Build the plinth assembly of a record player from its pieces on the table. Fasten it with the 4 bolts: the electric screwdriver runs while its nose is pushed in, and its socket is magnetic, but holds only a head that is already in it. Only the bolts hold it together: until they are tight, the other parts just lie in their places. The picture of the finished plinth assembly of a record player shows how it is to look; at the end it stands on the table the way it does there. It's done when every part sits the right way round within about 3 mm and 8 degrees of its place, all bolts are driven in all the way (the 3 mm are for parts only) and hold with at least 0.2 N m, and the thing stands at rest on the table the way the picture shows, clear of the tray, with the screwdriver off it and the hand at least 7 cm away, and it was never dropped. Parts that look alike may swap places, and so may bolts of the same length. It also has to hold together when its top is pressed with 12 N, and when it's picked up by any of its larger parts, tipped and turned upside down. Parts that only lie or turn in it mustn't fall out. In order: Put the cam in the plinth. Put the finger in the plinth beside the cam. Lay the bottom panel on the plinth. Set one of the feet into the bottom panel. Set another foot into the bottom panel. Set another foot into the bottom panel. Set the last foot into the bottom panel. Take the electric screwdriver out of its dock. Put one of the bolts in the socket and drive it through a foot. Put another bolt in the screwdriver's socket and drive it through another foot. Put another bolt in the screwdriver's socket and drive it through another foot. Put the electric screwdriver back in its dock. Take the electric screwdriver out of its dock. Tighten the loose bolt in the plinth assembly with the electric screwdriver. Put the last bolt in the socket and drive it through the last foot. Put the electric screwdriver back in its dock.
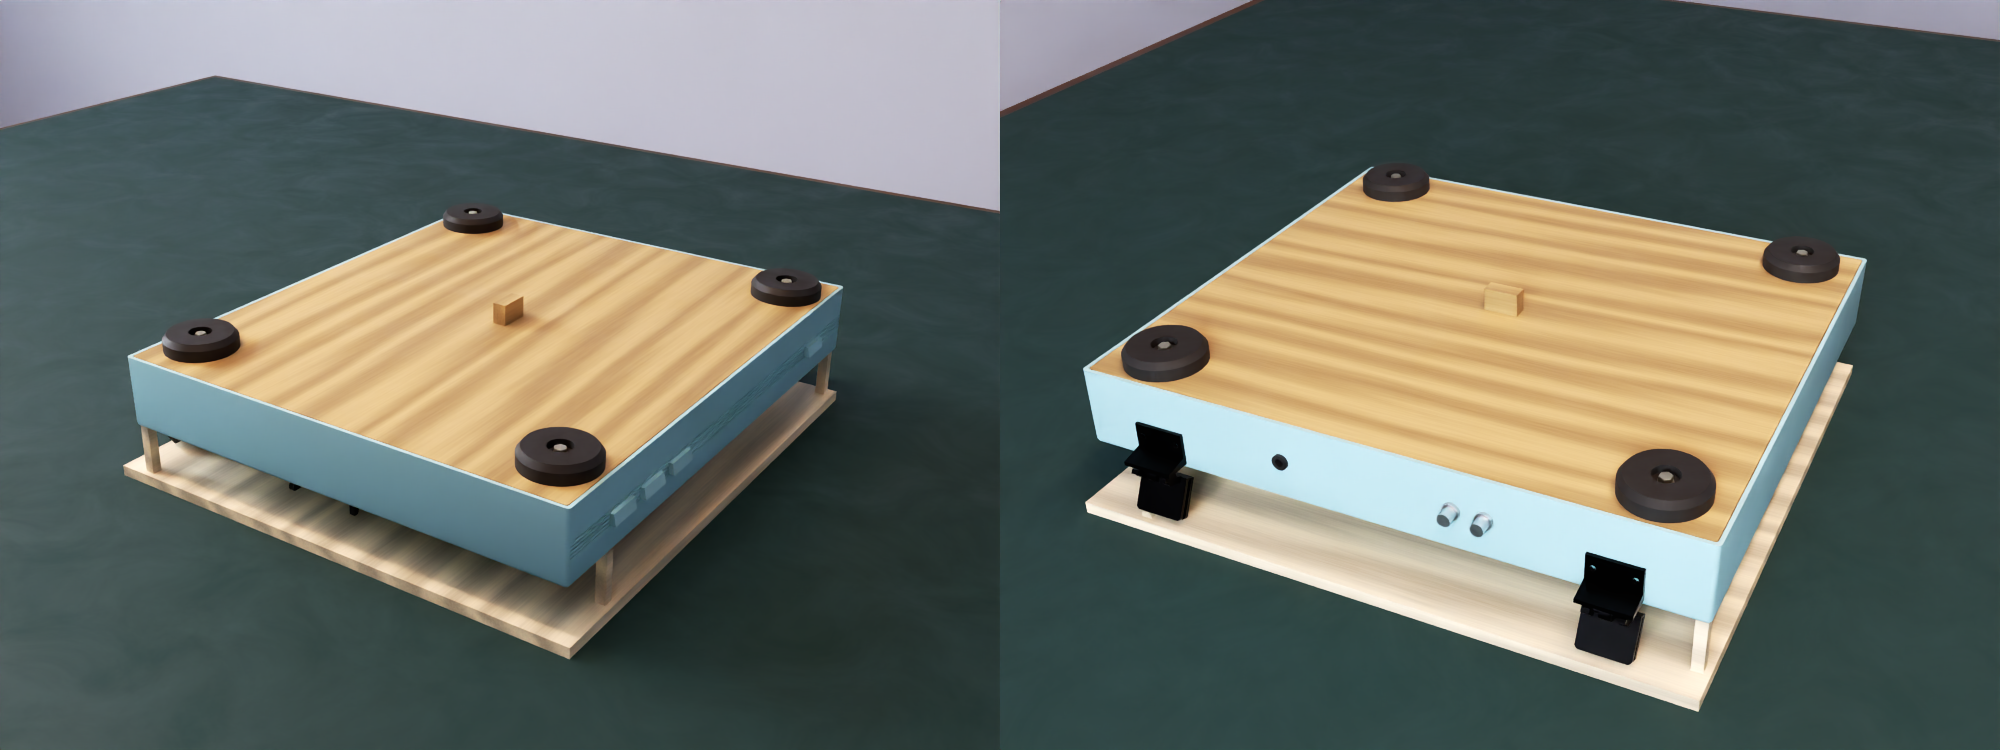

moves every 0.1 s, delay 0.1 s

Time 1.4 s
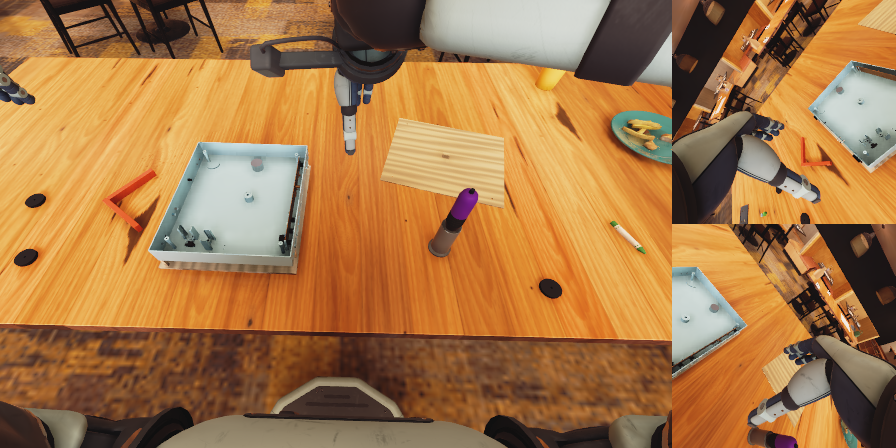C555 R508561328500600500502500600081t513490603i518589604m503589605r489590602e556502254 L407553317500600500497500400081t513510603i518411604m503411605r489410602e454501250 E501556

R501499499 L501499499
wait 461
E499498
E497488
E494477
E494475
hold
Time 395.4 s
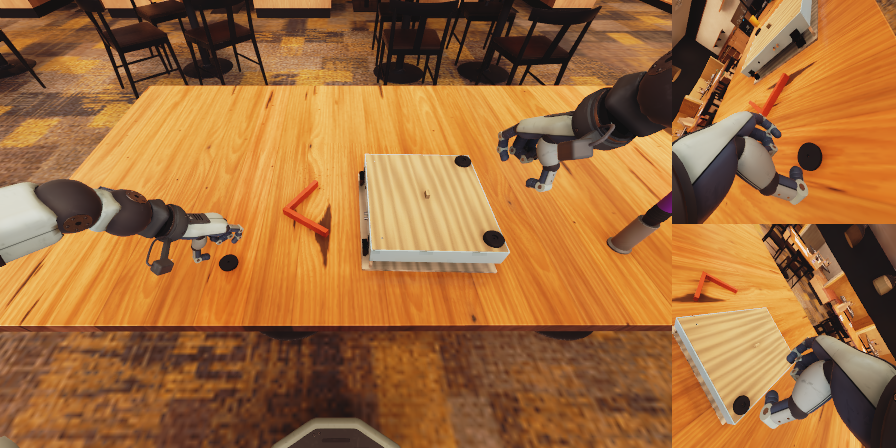C550 R571574332500600500474500597031t513510591i513570592m505536562r491534555e614532252 L445628334500600500424499435031t513491591i513430592m505463562r492466555e388554266 E500550

L500506498500500500500
hold
hold
hold
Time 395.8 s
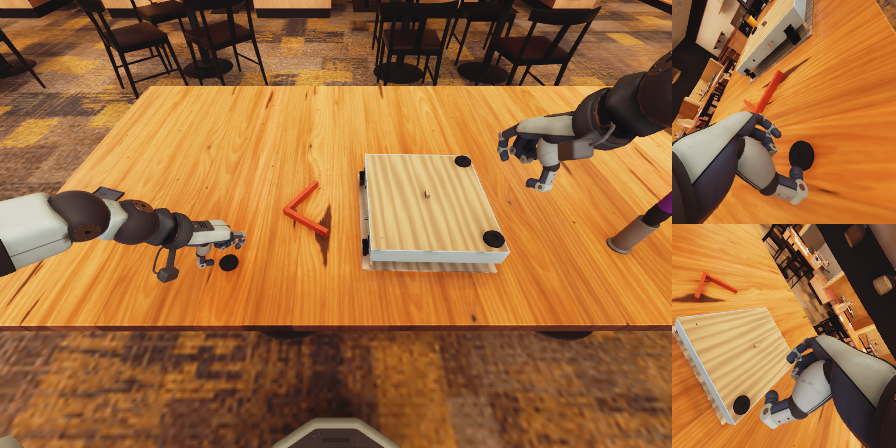C550 R571574332500600500474500597031t513510591i513570592m505536562r491534555e614532252 L445632333500600500424500435031t513491591i513430592m505463562r492466555e388555267 E500550

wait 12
L500502499
L500508500
L500512500
L499514499
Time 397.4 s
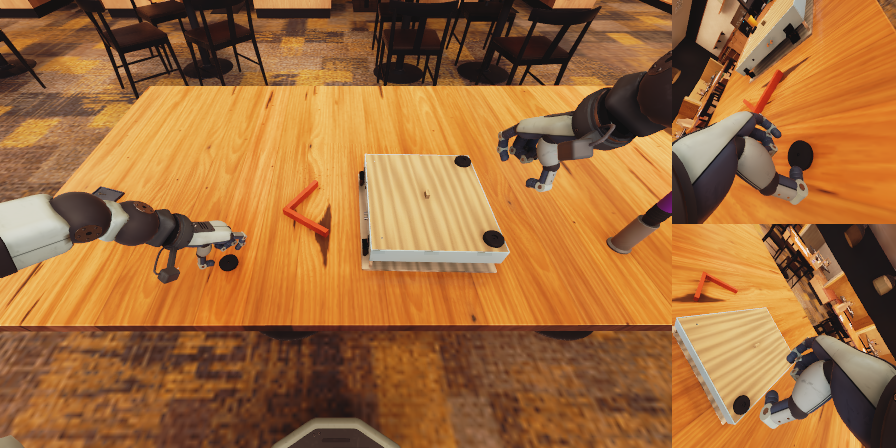C550 R571574332500600500474500597031t513510591i513570592m505536562r491534555e613532252 L445633334500600500424500435031t513491591i513430592m505463562r492466555e389556267 E500550

L499513499
L499512499
L500508500
hold
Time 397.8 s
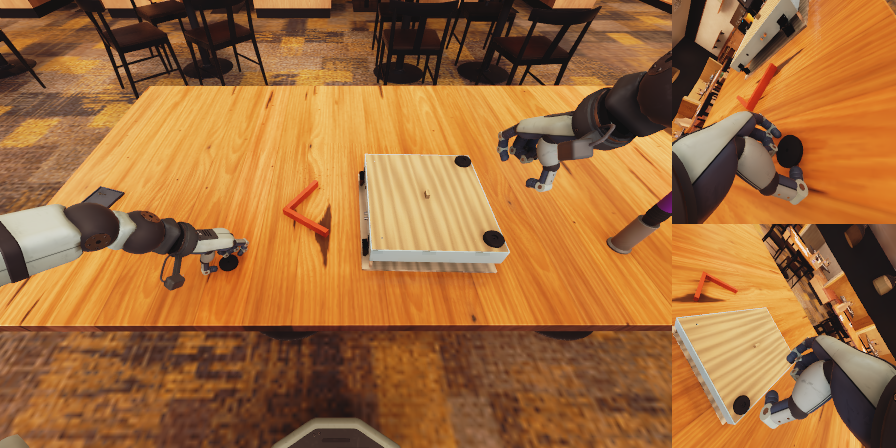C550 R571574332500600500474500597031t513510591i513570592m505536562r491534555e614532252 L445639334500600500424500435031t513491591i513430592m505463562r492466555e389558269 E500550

hold
Lt500498500i500501500
Lt501495500i501505500
hold
Lt501495500i501505500
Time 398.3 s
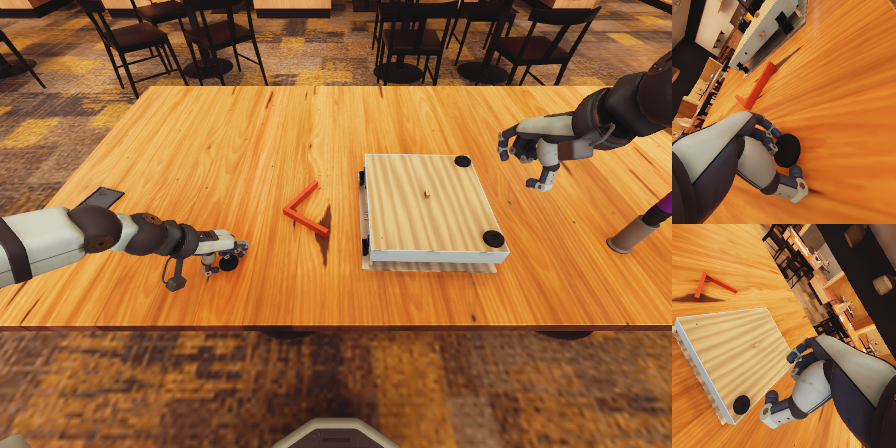C550 R571574332500600500474500597031t513510591i513570592m505536562r491534555e614532252 L445640334500600500424500435027t513488591i513433591m505463562r492466555e389558269 E500550

Lt500496500i500505500
Lt500498500i500505500
Lt500500499i500502499
Lt500498499i501504499m500500497r500500498
Lt500496499
L500500499t500495499i501505499r500500497
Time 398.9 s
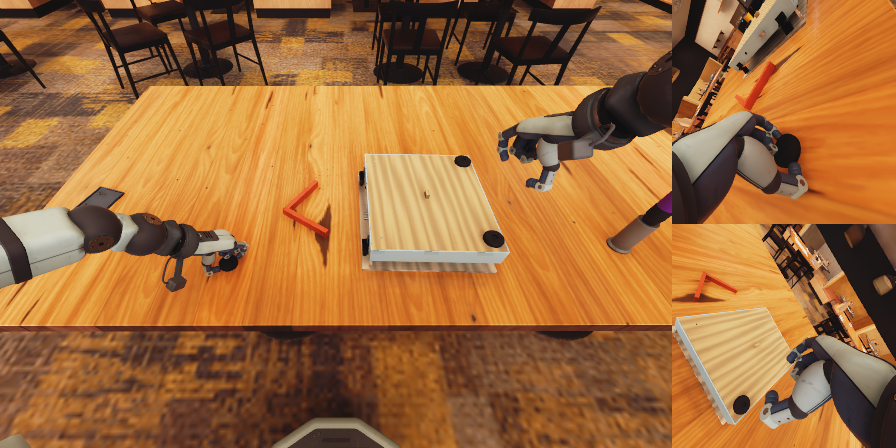C550 R571574332500600500474500597031t513510591i513570592m505536562r491534555e614532252 L445640334500600500424500435024t513486590i513436591m505463562r492466555e389558269 E500550

Lt500495499m500500497
Lr500500498
Lm500500497r500500498
Lm500500497r500500498
Lr500500498
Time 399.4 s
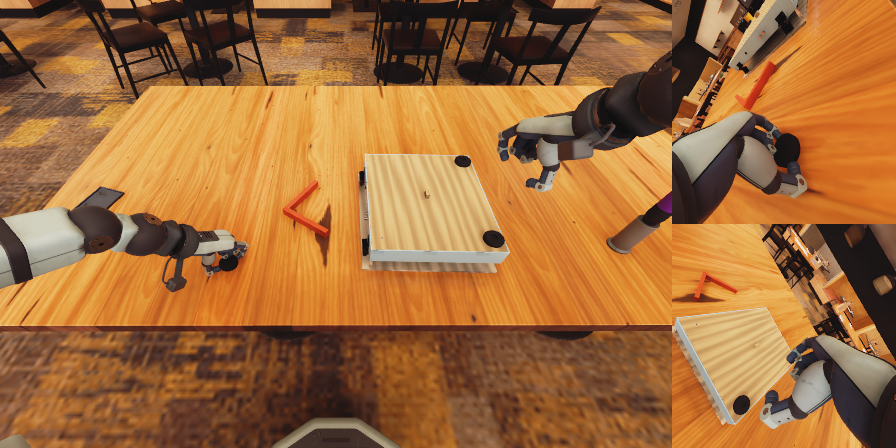C550 R571574332500600500474500597031t513510591i513570592m505536562r491534555e614532252 L445640334500600500424500435022t513485590i514437591m505463557r492466552e389558269 E500550

Lm500500498r500500498
Lm500500498r500500498
Lt501496499r500499498
Lm500499498
hold
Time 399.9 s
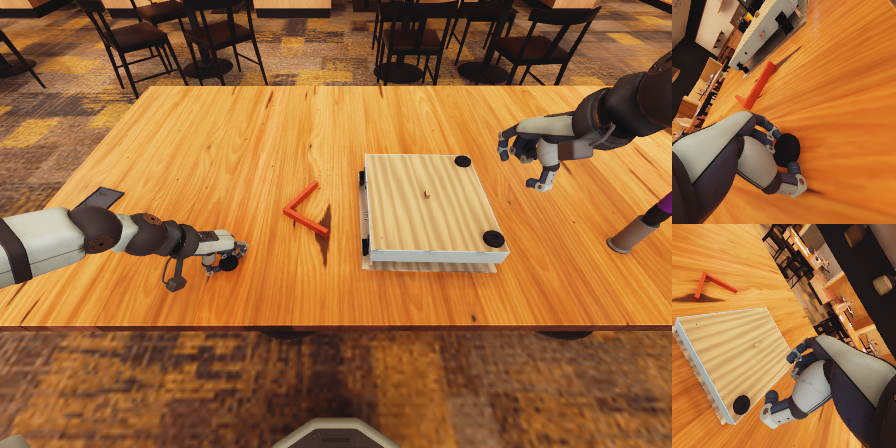C550 R571574332500600500474500597031t513510591i513570592m505536562r491534555e614532252 L445640334500600500424500435022t513485590i514437591m505463554r492466549e389558269 E500550

Lr500499499
hold
hold
Lr500499499
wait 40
Lt500496500
hold
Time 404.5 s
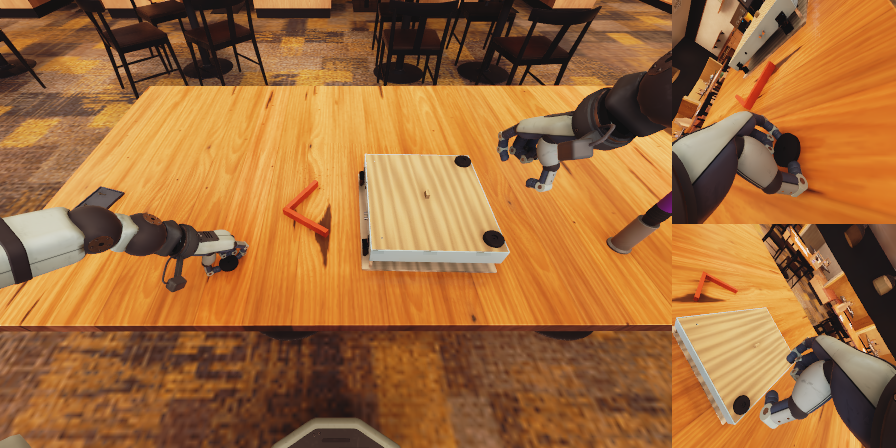C550 R571574332500600500474500597031t513510591i513570592m505536562r491534555e614532252 L445640334500600500424500435023t514485590i514437591m505462553r492464546e389558269 E500550

hold
hold
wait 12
R499499500499500501500 L500496499
R496498502498501503500 L500488499
